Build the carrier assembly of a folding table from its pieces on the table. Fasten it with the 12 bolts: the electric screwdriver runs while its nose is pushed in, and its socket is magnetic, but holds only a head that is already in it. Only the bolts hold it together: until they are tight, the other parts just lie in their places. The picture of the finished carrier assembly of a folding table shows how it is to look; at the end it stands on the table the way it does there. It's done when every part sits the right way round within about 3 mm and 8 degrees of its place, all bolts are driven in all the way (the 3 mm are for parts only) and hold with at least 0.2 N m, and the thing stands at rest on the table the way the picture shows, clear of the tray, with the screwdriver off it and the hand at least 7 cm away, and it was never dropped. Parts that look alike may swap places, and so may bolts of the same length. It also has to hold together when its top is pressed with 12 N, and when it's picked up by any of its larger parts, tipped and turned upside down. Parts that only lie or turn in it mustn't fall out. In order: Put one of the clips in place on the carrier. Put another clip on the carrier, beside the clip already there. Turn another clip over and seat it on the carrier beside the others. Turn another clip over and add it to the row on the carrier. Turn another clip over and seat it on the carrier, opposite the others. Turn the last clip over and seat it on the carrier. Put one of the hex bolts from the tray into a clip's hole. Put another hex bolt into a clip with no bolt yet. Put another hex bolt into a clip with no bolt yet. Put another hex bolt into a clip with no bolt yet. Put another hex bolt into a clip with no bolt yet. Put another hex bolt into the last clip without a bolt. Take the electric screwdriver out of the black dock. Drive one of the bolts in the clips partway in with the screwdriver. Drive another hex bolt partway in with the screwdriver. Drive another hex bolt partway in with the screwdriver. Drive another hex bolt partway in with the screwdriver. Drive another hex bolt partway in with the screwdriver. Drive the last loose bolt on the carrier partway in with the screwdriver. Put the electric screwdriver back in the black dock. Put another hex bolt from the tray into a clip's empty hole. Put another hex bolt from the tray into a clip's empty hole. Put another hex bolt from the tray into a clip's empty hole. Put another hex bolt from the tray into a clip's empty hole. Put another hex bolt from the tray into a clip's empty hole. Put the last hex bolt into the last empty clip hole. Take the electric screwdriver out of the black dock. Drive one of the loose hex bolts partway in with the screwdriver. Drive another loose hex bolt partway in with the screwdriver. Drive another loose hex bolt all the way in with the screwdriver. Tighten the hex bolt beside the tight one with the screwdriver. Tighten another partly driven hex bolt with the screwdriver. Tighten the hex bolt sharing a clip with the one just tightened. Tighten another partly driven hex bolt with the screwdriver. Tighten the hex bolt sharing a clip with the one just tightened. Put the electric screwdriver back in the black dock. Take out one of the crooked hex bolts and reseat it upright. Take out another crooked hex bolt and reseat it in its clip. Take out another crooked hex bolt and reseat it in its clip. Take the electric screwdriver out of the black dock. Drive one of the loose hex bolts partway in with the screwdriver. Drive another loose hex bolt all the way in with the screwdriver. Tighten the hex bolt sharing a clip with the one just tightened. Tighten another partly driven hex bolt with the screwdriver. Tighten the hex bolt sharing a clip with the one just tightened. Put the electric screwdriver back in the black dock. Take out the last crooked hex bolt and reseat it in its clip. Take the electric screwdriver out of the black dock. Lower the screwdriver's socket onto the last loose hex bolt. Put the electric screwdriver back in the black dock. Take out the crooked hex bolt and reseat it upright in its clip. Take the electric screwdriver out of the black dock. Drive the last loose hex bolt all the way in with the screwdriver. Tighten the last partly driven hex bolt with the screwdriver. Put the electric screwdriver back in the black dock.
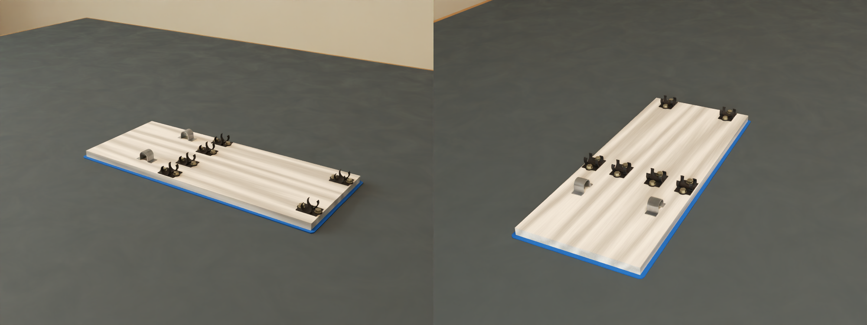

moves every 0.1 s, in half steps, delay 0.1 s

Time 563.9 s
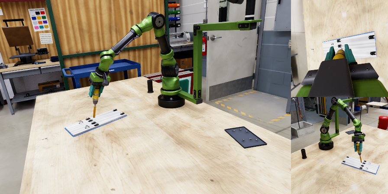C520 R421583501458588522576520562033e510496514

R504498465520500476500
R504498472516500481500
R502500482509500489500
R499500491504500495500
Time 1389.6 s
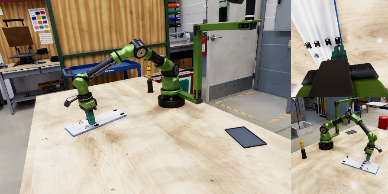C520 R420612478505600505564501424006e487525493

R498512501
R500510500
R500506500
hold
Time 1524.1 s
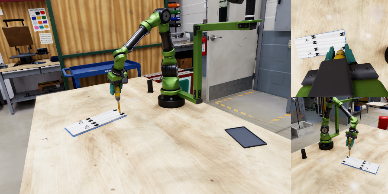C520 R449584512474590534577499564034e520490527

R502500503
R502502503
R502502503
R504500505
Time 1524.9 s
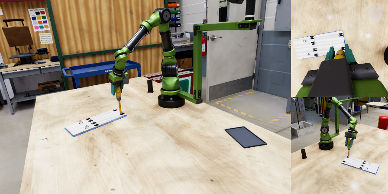C520 R450585514474590534577499564034e520489528

hold
hold
hold
Re489498513
hold
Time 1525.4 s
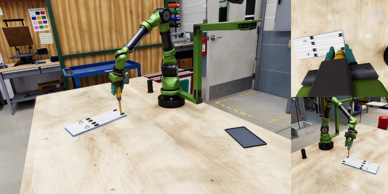C520 R450585514474590534577498564034e519489529

hold
hold
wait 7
R500498500500502500500
R500498500500504500500
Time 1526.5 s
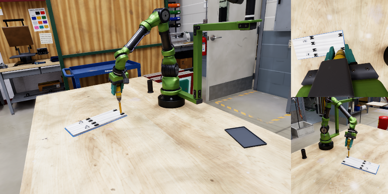C520 R450585514474590534577498564034e519489530

R500498500500504500500
hold
hold
hold
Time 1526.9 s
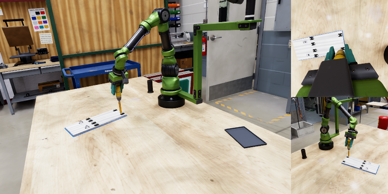C520 R450585514474590534578498562034e519489530

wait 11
R500500500
R500504500
R500508500
R500508500
hold
hold
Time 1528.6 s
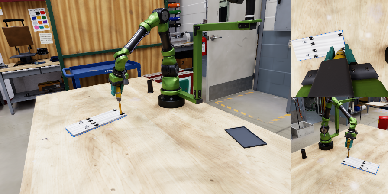C520 R450586514474590534578499562034e518489529

R500502500
hold
hold
hold
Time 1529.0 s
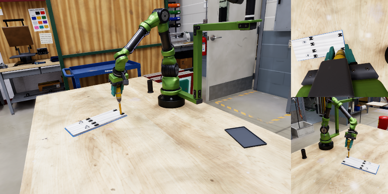C520 R450586514474590535578498562034e518489529

hold
hold
hold
hold
R500502500
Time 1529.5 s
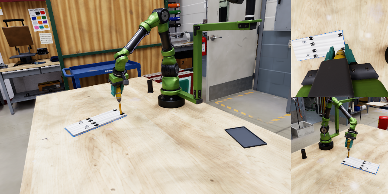C520 R450586514474590535578498562034e518489529

hold
R500506500
R500508500
R500510500
R500510500
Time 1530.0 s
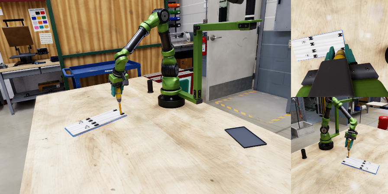C520 R450587514474590535578498562034e518490528

hold
hold
hold
hold
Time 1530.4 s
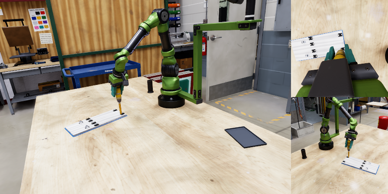C520 R450587514475590535578498562034e518490528

hold
hold
hold
hold
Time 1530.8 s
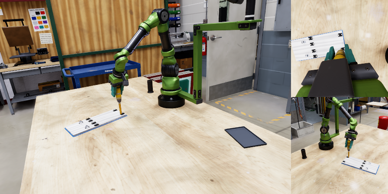C520 R450587514475590535578498562034e518490528

hold
hold
R500502500
R500500500
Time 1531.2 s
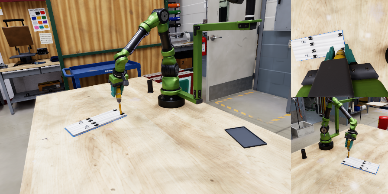C520 R450587514475590535578498562034e518490528

R500498500
hold
R500500500
hold
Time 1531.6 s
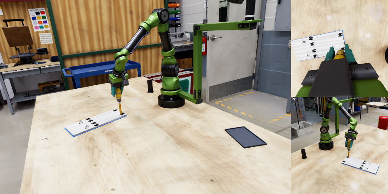C520 R450587514474590535578498562034e518490528

hold
hold
Re493498510
hold
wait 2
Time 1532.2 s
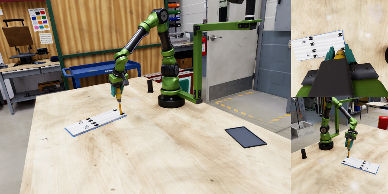C520 R450587514474590535578498562034e517489530

hold
R500502500
R500504500
R500508500
R502510499
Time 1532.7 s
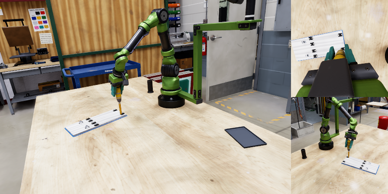C520 R450587514474590535578498562034e517490529

R502510499
hold
hold
hold
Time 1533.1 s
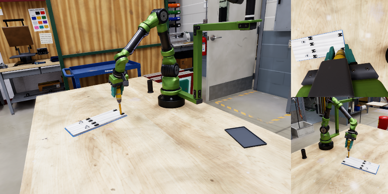C520 R450588514474590535578498562034e517490529

hold
hold
R501508502
hold
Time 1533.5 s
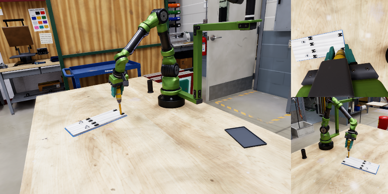C520 R450588514474590535578498562034e517490529

hold
hold
hold
hold
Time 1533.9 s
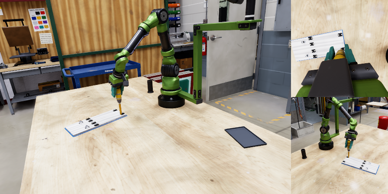C520 R450588514474590534578499563034e517490529

R501508502
hold
R501506502
hold
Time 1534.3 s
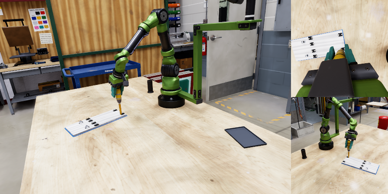C520 R450588514474590534578499562034e517490529

hold
hold
hold
R501504502
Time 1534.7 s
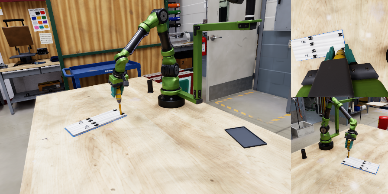C520 R450588514474590534578499562034e517490529

R501500502
R501498502
hold
hold
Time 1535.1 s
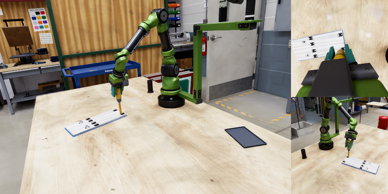C520 R450587514474590534578499562034e517489530

hold
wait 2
Re494500505
hold
R501502502
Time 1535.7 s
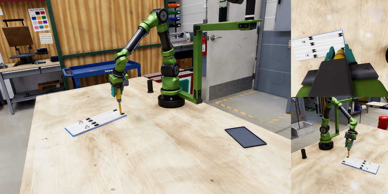C520 R450587514474590534578499562034e516489530

hold
hold
hold
hold
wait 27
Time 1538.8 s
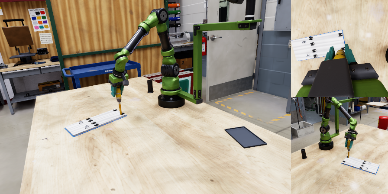C520 R450587514474590534578499562034e517489530

hold
hold
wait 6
R500502500
R500502500502500499500
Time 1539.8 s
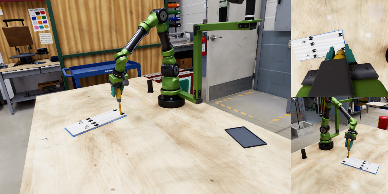C520 R450587514474590534578499562034e516489530

R498502497504500495500
R493502493507500493500
R489504491511500487500
R486504488513500483500
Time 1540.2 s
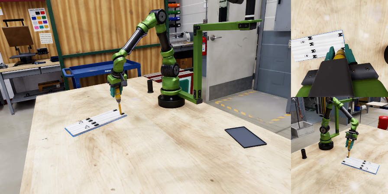C520 R448587512479590539578491562034e513491526

R485506486514500482500
R485506486514500482500
R483508487514500482500
R483510487514500482500
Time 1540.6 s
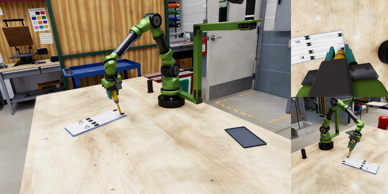C520 R445588509491587548576475560034e505496518

R483510487514500482500
R485510486513498483500
R487510489511498487500
R491510491507500490500
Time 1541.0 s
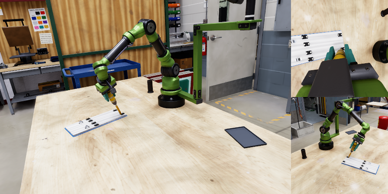C520 R442589507501582557571460557034e498503510

R495508496505500494500
R499504498
R500496500
R500488500
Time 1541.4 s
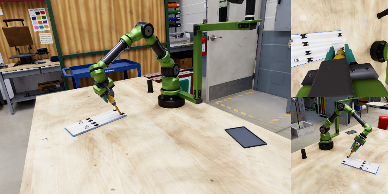C520 R441589506504581559570456556034e496505508

R501482502
R501478502
R501480502496500505500
R505486504491500509500
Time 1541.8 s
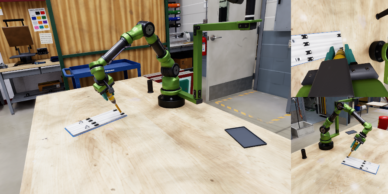C520 R441586506502582558571458557034e498503510

R511490505486500515500
R515490507482500520500
R519490509479498525500
R521492509477498526500
